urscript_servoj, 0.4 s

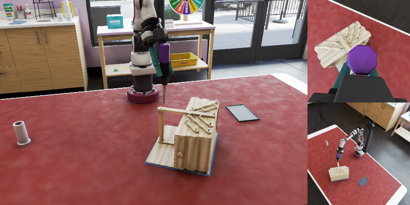R joints 4 4 110 6 47 -48, 431 20 290, 46 17 -87, 35 -94 0, 31. Camera 1202 -152 570, -88 15 -45, 18 98 -2
servoj([0.0668, 0.0745, 1.9133, 0.1037, 0.8216, -0.8309])
rq_move(155)

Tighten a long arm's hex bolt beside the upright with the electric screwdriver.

servoj([-0.1348, 0.1358, 1.8221, -0.0291, 0.7990, -0.5387])
rq_move(255)
